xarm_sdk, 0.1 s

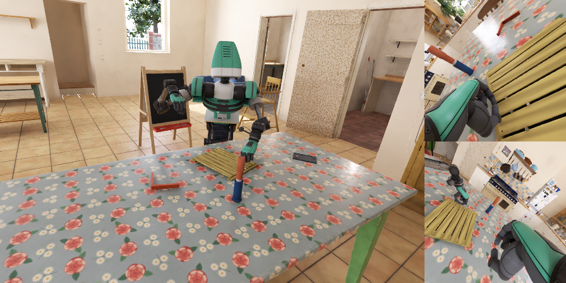R 552 -241 1009, 21 14 -97, 79 55 25, 1, tips 18 35 106, 18 59 108, 6 44 74, -10 40 66, -21 39 59. L 699 155 794, 3 6 -100, -84 54 1, 0, tips 18 -40 105, 19 -53 107, 6 -45 63, -11 -43 56, -22 -41 51. Base. Camera 1931 0 1424, -92 -3 -38, -6 100 6
right.set_servo_cartesian([552.2, -240.6, 1008.9, 165.4, 0.0, 124.8])
right.set_gripper_position(13)
right.move_thumb(17.8, 34.9, 106.2)
right.move_index(18.2, 59.1, 108.2)
right.move_middle(6.3, 43.7, 74.2)
right.move_ring(-9.6, 40.0, 66.0)
right.move_little(-20.9, 38.9, 59.4)
left.set_servo_cartesian([698.9, 155.2, 794.5, 179.6, 3.5, -122.5])
left.set_gripper_position(0)
left.move_thumb(18.2, -40.0, 105.3)
left.move_index(19.1, -52.8, 107.1)
left.move_middle(6.3, -45.2, 63.1)
left.move_ring(-10.6, -42.9, 56.0)
left.move_little(-22.0, -41.5, 51.1)
base.move(0.0, 0.0, 0.0)

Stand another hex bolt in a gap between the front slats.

right.set_servo_cartesian([552.2, -240.6, 1008.8, 165.4, -0.1, 124.8])
right.set_gripper_position(14)
right.move_thumb(17.7, 34.2, 106.3)
right.move_index(18.2, 59.0, 108.1)
right.move_middle(6.0, 43.7, 73.8)
right.move_ring(-9.7, 40.6, 65.2)
right.move_little(-20.8, 38.9, 59.4)
left.set_servo_cartesian([712.9, 129.6, 794.0, 179.7, 3.8, -126.3])
left.move_thumb(19.0, -44.5, 102.7)
left.move_index(20.1, -48.5, 104.5)
left.move_middle(6.3, -44.5, 63.7)
left.move_ring(-10.3, -43.2, 56.0)
left.move_little(-21.6, -41.6, 51.5)
